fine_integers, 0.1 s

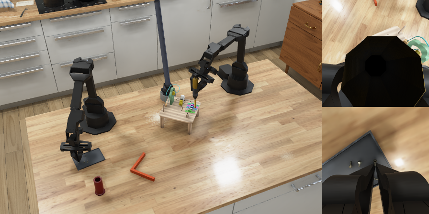R 322 -631 15, 0 -1 -100, -36 -93 1, 2. L 283 36 236, 13 -42 -90, -94 -34 2, 28. Camera 1589 -671 1310, -73 28 -63, 37 93 -1
32230,-63107,1507,30822,-5737,-28,172,28313,3563,23611,23121,-16179,5113,2787

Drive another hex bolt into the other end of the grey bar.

32082,-63023,1930,30852,-5743,-160,0,28303,3555,23609,23119,-16187,5104,2257
